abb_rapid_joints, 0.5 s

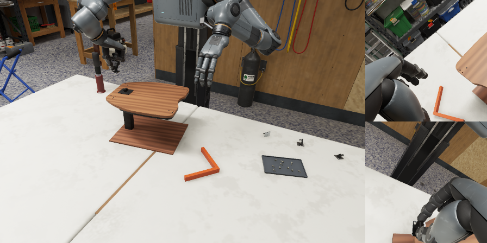R joints 67 40 -60 85 113 -104 -102, 509 -87 1020, 0 0 -100, -95 31 0, 0, tips 16 35 123, 24 57 125, 6 45 65, -13 42 58. L joints 2 51 0 131 40 -85 31, 511 325 1066, 0 0 -100, -100 0 0, 96, tips 17 13 122, 29 -106 123, 6 -107 125, -18 -107 121. Torso joints 742. Base. Camera 1301 622 1406, -76 -37 -54, -45 89 2
T_ROB_R: MoveAbsJ [67.2,40.4,-59.6,84.5,112.8,-103.8,-102.4], vmax, fine, tool0;
T_ROB_R: g_MoveTo 0.0;
T_ROB_R: Set_thumb [16.2,34.7,123.3];
T_ROB_R: Set_index [24.4,57.2,124.8];
T_ROB_R: Set_middle [5.6,44.8,64.8];
T_ROB_R: Set_ring [-13.5,42.1,58.0];
T_ROB_L: MoveAbsJ [2.5,50.9,0.1,130.6,39.7,-85.0,31.1], vmax, fine, tool0;
T_ROB_L: g_MoveTo 96.0;
T_ROB_L: Set_thumb [16.8,12.6,122.0];
T_ROB_L: Set_index [29.1,-106.0,123.5];
T_ROB_L: Set_middle [5.6,-106.9,124.6];
T_ROB_L: Set_ring [-18.0,-107.0,121.0];
Set_torso [741.6];
Set_base [0.0,0.0,0.0];

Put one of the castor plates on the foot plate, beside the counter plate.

T_ROB_R: MoveAbsJ [73.2,30.3,-66.0,76.7,112.3,-104.9,-110.6], vmax, fine, tool0;
T_ROB_R: Set_thumb [19.2,41.7,121.3];
T_ROB_R: Set_index [24.5,49.8,122.3];
T_ROB_R: Set_middle [5.6,44.8,64.7];
T_ROB_R: Set_ring [-13.3,41.5,58.5];
T_ROB_L: MoveAbsJ [2.3,50.8,-0.2,130.5,39.3,-84.7,31.0], vmax, fine, tool0;
Set_torso [744.8];
